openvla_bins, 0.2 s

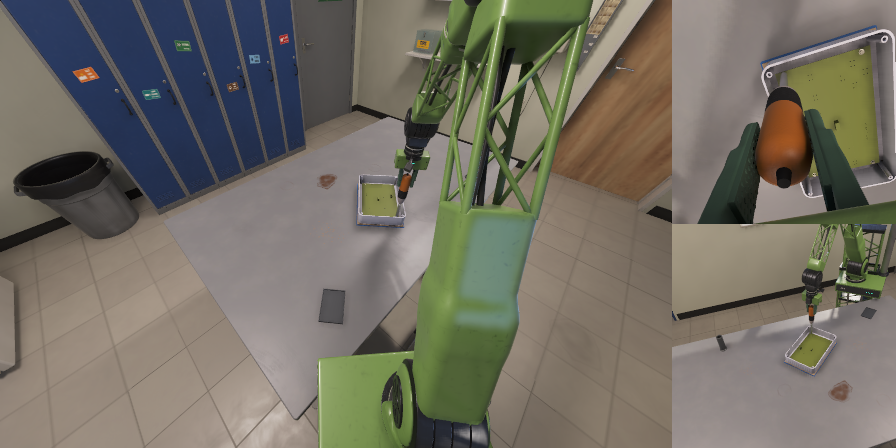R 268 -149 896, 0 69 72, -99 -8 9, 36. Base. Head -4 46. Camera 745, 0 -69 -72

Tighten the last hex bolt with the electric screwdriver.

129 128 128 128 128 128 0 128 128 128 128 128
